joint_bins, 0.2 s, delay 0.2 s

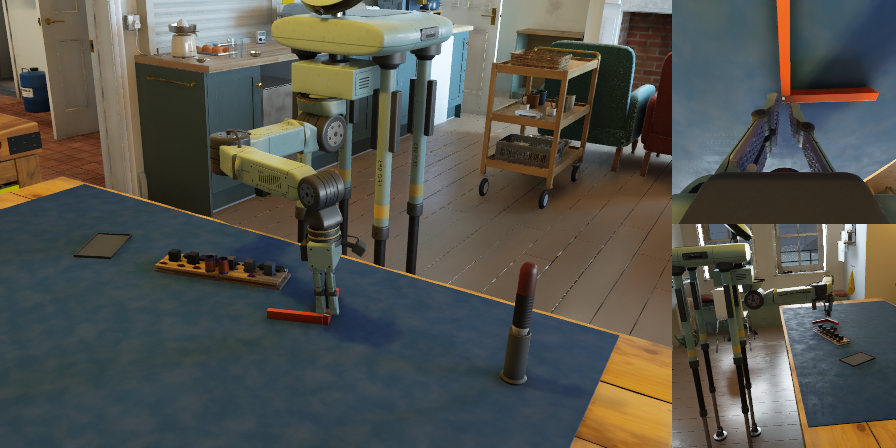R joints 8 92 -88 83 -85 88 -36, 708 342 51, -3 8 -100, -94 -35 0, 13. Torso joints 610. Base. Camera 1727 980 707, -79 -49 -37, -53 85 2

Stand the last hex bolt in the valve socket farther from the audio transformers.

146 104 141 128 144 113 105 28 128 128 128 128
